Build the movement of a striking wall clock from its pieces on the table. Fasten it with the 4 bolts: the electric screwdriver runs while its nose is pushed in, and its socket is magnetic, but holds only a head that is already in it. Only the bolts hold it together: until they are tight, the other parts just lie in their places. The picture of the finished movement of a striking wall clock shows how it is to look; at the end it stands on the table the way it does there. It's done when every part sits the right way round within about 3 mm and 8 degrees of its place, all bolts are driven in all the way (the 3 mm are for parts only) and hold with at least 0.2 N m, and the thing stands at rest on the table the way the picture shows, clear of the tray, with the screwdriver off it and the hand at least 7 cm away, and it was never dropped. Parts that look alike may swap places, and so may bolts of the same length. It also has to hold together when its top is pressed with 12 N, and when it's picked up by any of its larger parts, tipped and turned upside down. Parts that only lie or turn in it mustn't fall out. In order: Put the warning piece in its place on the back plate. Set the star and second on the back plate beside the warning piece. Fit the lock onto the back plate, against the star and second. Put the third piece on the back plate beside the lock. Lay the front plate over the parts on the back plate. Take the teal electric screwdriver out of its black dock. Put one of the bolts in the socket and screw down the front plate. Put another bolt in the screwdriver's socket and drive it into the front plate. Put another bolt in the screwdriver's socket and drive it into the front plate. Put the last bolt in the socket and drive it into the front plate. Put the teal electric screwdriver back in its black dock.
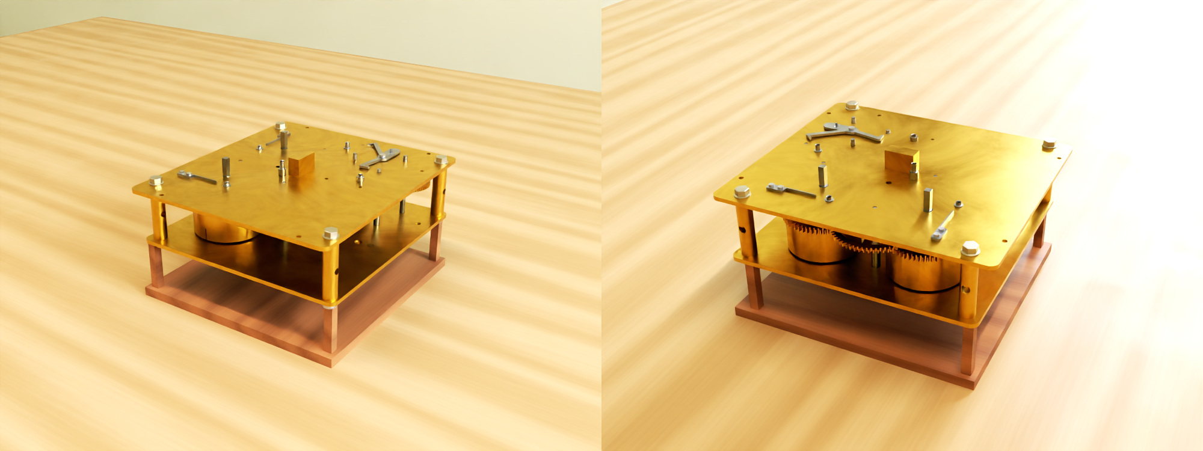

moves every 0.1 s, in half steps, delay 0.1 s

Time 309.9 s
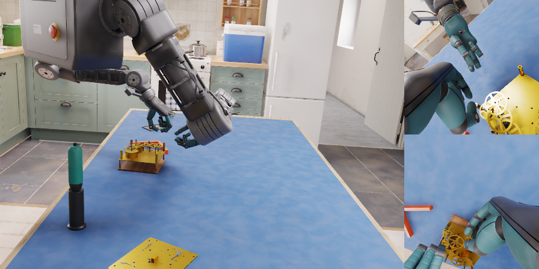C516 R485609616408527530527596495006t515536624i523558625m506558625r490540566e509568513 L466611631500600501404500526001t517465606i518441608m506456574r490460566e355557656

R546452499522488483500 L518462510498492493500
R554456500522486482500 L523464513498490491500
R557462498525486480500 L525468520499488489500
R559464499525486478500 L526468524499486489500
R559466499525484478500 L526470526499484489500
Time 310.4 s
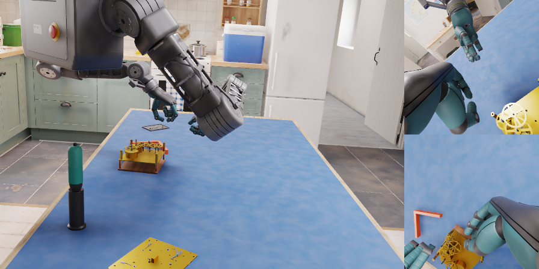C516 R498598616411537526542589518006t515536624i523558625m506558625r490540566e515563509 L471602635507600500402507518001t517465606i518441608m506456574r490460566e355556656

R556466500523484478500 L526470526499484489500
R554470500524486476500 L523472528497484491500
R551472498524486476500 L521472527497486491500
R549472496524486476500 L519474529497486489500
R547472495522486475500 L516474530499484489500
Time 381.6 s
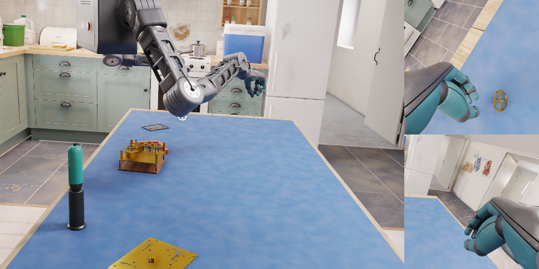C516 R558576674517591538576463554006t515536624i523558625m506558625r490540566e489563565 L473619809480589460461455420011t515467625i524440625m506440625r490460566e389555772

L498486499
L498480499500498500500
L495478494501492498500
L495482490501486498500
L491490487499478498500
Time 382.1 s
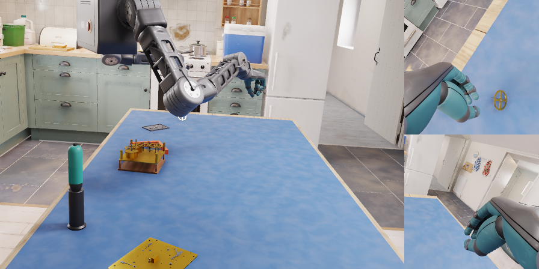C516 R558576674517591538576463554006t515536624i523558625m506558625r490540566e489563565 L472615808482590459463456418011t515467625i524440625m506440625r490460566e388555773

L491500487499472498500
L489510486498468499500e487506494
L491516489498466499500
L494512492498466499500
L496510493498466499500
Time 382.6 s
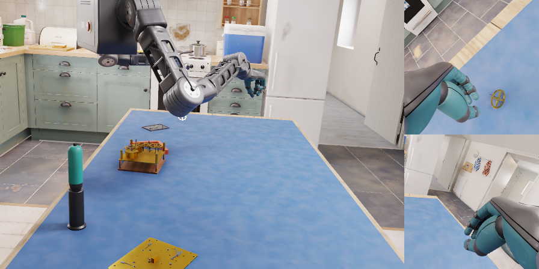C516 R558576674517591538576463554006t515536624i523558625m506558625r490540566e489563565 L470616805495589455486455412011t515467625i524440625m506440625r490460566e384556771

L497508495500466500500
L496506499500464500500
L498506499500464500500
L499506498499466502500
L501504498499466502500
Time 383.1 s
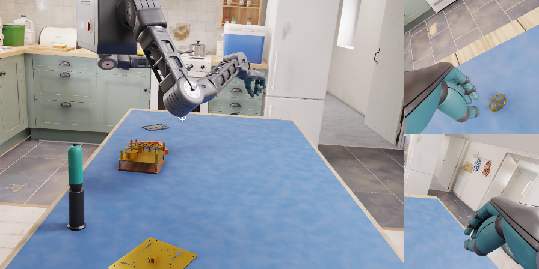C516 R558576674517591538576463554006t515536624i523558625m506558625r490540566e489563565 L470618804510589455515454412011t515467625i524440625m506440625r490460566e384560768

L500502500499468502500
L500504500500470500500
L500504500502476501500
L501504498500484500500
L502500501500490500500
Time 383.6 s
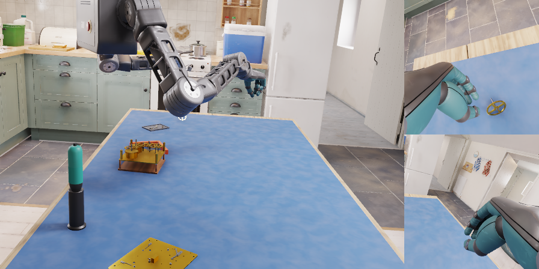C516 R558576674517591538576463554006t515536624i523558625m506558625r490540566e489563565 L470619804521589459537455419011t515467625i524440625m506440625r490460566e386562765

hold
hold
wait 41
L502502501
L504506499
L511512499
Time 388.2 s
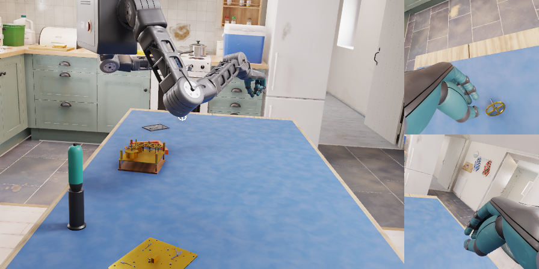C516 R558576674517591538576463554006t515536624i523558625m506558625r490540566e489563565 L471619804522589460539454420011t515467625i524440625m506440625r490460566e387563765

L515520498
L519524499
L521528500502500501500
L519526499
L516524496
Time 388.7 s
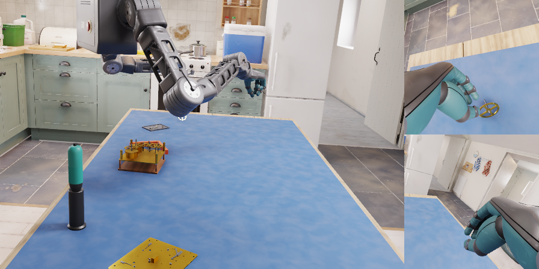C516 R558576674517591538576463554006t515536624i523558625m506558625r490540566e489563565 L475624804522589460539455420011t515467625i524440625m506440625r490460566e391564764

L511520497
L507518496
L504514495
L502512494
L501510496
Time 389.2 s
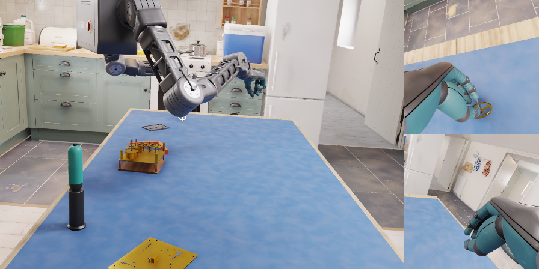C516 R558576674517591538576463554006t515536624i523558625m506558625r490540566e489563565 L478630803522589461540455420011t515467625i524440625m506440625r490460566e395565762

hold
L500502500
L500502500
hold
hold
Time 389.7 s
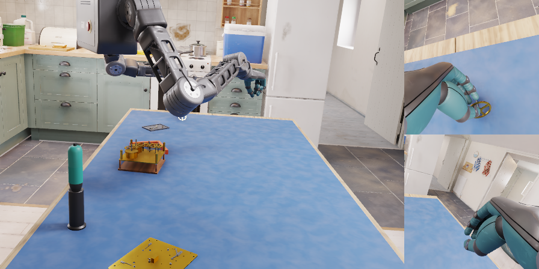C516 R558576674517591538576463554006t515536624i523558625m506558625r490540566e489563565 L478631803522589461540455420011t515467625i524440625m506440625r490460566e395565762

hold
Lt500494500i500504500m500504500
Lm500505500
Lt500494500i500504500m500505500
Lt500494500i500505500m500505500
Lt500500499m500505500
Li500505500
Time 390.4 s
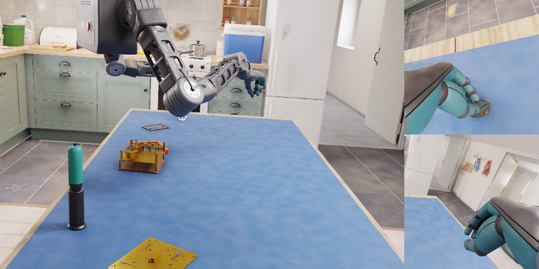C516 R558576674517591538576463554006t515536624i523558625m506558625r490540566e489563565 L478631803522589461540455420001t515461625i524445625m506446625r490460566e395565762

Lt501493498i499501500m500501499
Lt501487497i499501499m500501498r500500497
Lt501483495i498502498m500503497
Lt501487495i499504497r500500497
Lt501489496i499506497m499506497r500500497
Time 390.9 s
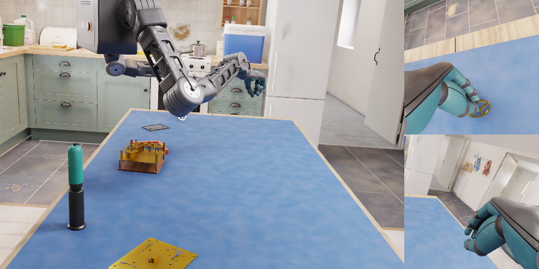C516 R558576674517591538576463554006t515536624i523558625m506558625r490540566e489563565 L478631803522589461539455420000t515459624i524446626m507446625r490460564e395565762

Li499506498r500500497
Lr500500497
Lr500500497
hold
Li499505498r500499497
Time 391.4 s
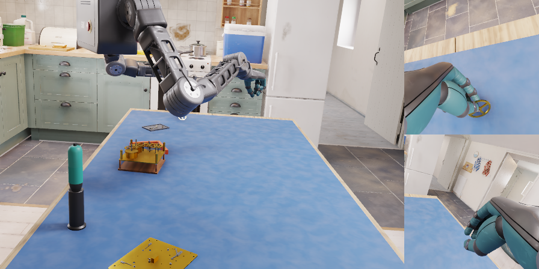C516 R558576674517591538576463554006t515536624i523558625m506558625r490540566e489563565 L478631803522589461540455420000t515459624i524446625m506447625r490460560e395565762

hold
hold
Lr500499499
Lr500498499
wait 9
Lt500489496
hold
hold
